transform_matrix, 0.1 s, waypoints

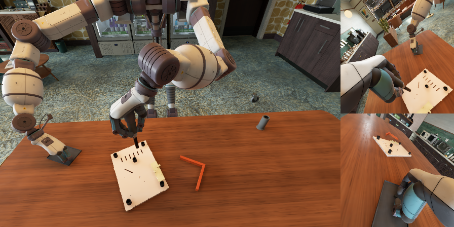R 644 -509 765, 0 0 -100, 57 82 0, 5, tips 24 40 134, 27 76 135, 8 54 93. L 756 -79 1085, 4 6 -100, -26 96 5, 17, tips 23 -38 152, 34 -81 154, 8 -70 152. Base. Camera 1112 38 1487, -73 3 -68, 5 100 -2
right matrix: -0.824 0.567 0.003 0.644 0.567 0.824 -0.004 -0.509 -0.005 -0.001 -1.000 0.765; gripper: 0.005; thumb: 0.024 0.040 0.134; index: 0.027 0.076 0.135; middle: 0.008 0.054 0.093
left matrix: -0.965 -0.260 0.036 0.756 -0.257 0.965 0.058 -0.079 -0.050 0.047 -0.998 1.085; gripper: 0.017; thumb: 0.023 -0.038 0.152; index: 0.034 -0.081 0.154; middle: 0.008 -0.070 0.152
base: 0.000 0.000 0.000

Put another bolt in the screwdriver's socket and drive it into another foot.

right matrix: -0.816 0.578 0.002 0.643 0.578 0.816 -0.005 -0.509 -0.004 -0.003 -1.000 0.761; gripper: 0.004; middle: 0.008 0.054 0.092
left matrix: -0.963 -0.266 0.037 0.755 -0.264 0.963 0.057 -0.079 -0.051 0.045 -0.998 1.086; gripper: 0.002; thumb: 0.026 -0.068 0.141; index: 0.030 -0.060 0.146; middle: 0.008 -0.063 0.148
base: 0.000 0.000 0.001
